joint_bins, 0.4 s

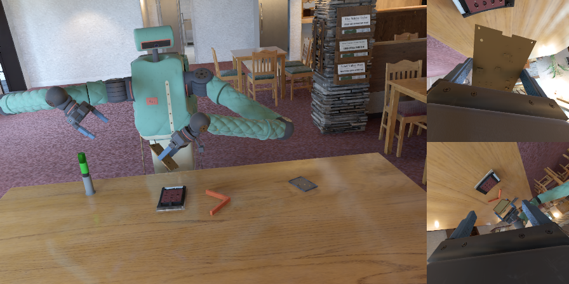R joints 96 73 -82 126 -55 64 -9, 590 -227 351, 1 69 -73, -86 37 34, 100. L joints 58 47 -54 119 98 -66 -54, 667 53 223, -1 -76 -65, 90 -29 33, 102. Torso joints 606. Base. Camera 2022 223 828, -92 2 -38, 6 100 -8

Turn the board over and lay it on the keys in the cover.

136 143 123 144 84 191 142 209 144 118 101 125 93 86 61 226 128 128 128 128
